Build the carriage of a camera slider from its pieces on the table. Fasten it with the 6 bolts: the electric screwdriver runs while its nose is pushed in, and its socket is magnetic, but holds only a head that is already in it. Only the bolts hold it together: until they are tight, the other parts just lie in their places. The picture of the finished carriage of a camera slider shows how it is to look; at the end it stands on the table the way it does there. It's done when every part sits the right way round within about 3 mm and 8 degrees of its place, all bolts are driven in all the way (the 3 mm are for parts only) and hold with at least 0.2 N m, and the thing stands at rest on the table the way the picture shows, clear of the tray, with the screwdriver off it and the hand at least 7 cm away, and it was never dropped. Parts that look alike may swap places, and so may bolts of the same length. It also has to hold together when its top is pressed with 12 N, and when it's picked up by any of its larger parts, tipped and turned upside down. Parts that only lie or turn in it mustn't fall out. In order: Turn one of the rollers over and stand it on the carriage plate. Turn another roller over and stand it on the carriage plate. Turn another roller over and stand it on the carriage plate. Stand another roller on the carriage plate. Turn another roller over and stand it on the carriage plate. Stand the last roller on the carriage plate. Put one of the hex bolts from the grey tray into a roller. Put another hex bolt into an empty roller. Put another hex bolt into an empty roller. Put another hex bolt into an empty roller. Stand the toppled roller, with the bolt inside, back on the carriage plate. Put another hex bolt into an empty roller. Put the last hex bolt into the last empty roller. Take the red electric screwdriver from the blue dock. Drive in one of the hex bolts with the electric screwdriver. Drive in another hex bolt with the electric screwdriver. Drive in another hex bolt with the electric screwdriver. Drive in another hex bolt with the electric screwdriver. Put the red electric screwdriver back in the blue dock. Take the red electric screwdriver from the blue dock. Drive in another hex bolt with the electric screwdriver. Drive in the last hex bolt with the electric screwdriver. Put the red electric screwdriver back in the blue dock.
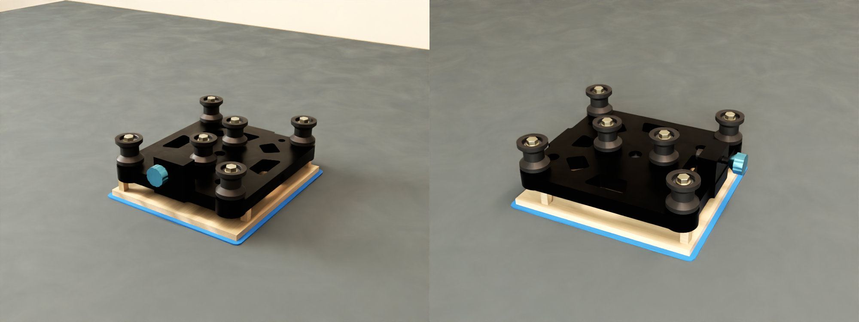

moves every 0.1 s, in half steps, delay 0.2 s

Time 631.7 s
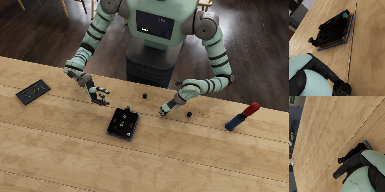C557 R474652344592479468498581441021t513516604i513563606m505536562e431672441 L542688347499600502586500551003t513471604i513447605m505463553e625667393

L421472493e425506447
L413472494
L413474494
L419478493
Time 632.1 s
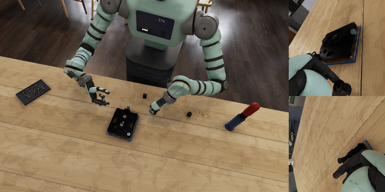C557 R474652344592479468498581441021t513516604i513563606m505536562e431672441 L527682345500600502586499551003t513471604i513447605m505463553e613667382

L429484496
L445494498
L462502499
L482508499e479508507
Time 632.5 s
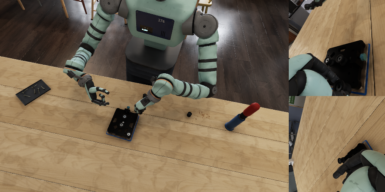C557 R474652344592479468498581441021t513516604i513563606m505536562e431672441 L510678343500600502586499551003t513471604i513447605m505463553e596666373

L494510501
L499506503
L501502502
hold
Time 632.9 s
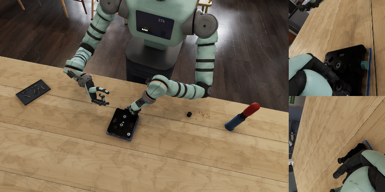C557 R474652344592479468498581441021t513516604i513563606m505536562e431672441 L506681343500600502586499551003t513471604i513447605m505463553e591667373

hold
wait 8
L501498502
L501500502
L503504501
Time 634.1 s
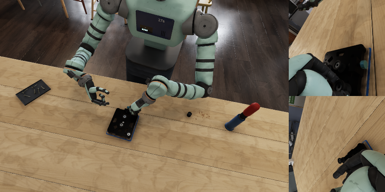C557 R474652344592479468498581441021t513516604i513563606m505536562e431672441 L506681343499600502586499551003t513471604i513447605m505463553e591667374

L503508503
L502510504
L502510504
L503508501
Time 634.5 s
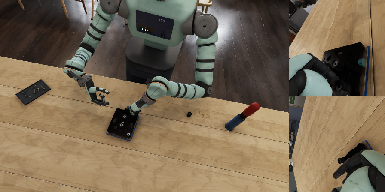C557 R474652344592479468498581441021t513516604i513563606m505536562e431672441 L506683343499600502586500551003t513471604i513447605m505463553e592668374

hold
L501500502
hold
Lt501493498i501509498
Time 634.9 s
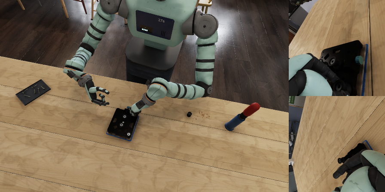C557 R474652344592479468498581441021t513516604i513563606m505536562e431672441 L506685343499600502586499551003t513470604i513447605m505463553e592669375

hold
hold
hold
hold
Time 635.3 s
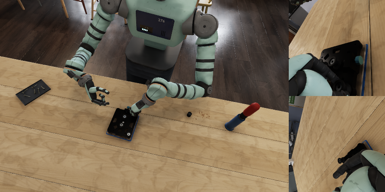C557 R474652344592479468498581441021t513516604i513563606m505536562e431672441 L506685343499600502586500551003t513471604i513448605m505463553e592669376

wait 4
Lt501496499i501504499
Lt500501500i500501500
Li500499500
Lt500501500i500498500
Lt500502500i500498500
Lt500503500i500497500
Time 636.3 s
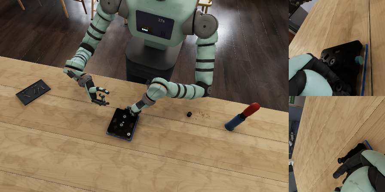C557 R474652344592479468498581441021t513516604i513563606m505536562e431672441 L506685343499600502586500551005t512472605i513447606m505463553e592669376

Lt500509500i500493500m500500503
Li500494500m500500505
Lt500505500i500498500m500500505
Lm500500505
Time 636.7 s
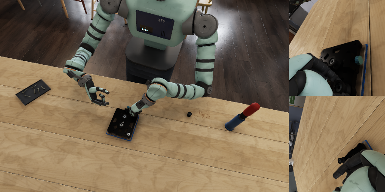C557 R474652344592479468498581441021t513516604i513563606m505536562e431672441 L506685343499600502586499551011t512476605i513443606m505463553e592669376

Lm500500502
Lm500500502
L501496502t501494500i500506500m500500503
L501492502
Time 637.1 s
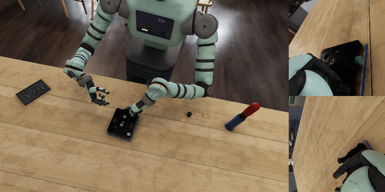C557 R474652344592479468498581441021t513516604i513563606m505536562e431672441 L506685343499600502586500551017t512481605i513440606m505463559e592669376

L501486502t500501500i500499500
L503476501
L503468501
L501460502
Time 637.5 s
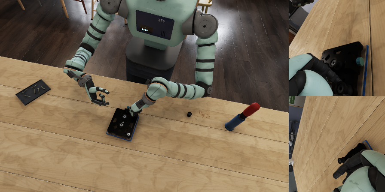C557 R474652344592479468498581441021t513516604i513563606m505536562e431672441 L506683343499600502586500551012t513478605i513443606m505463562e592669375

L501458502
L501460502
L501470502
L501482502
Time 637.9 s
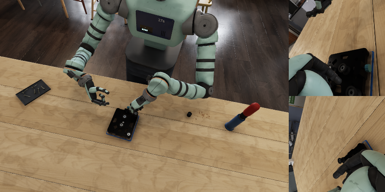C557 R474652344592479468498581441021t513516604i513563606m505536562e431672441 L507676343499600502586500551016t512481605i513441606m505463562e591665372

hold
L501496502
hold
hold
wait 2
